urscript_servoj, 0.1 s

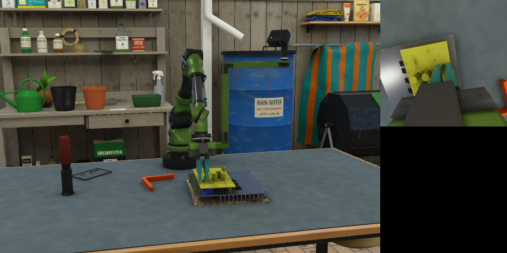R joints -15 25 -16 112 3 31 -11, 449 3 75, 29 -2 -96, -9 -100 0, 13. Camera 1863 -316 510, -97 19 -17, 19 98 -1
servoj([-0.2559, 0.4291, -0.2815, 1.9630, 0.0584, 0.5488, -0.1966])
rq_move(219)

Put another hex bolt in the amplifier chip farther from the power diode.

servoj([-0.2623, 0.4116, -0.2998, 1.9486, 0.0325, 0.6090, -0.1909])
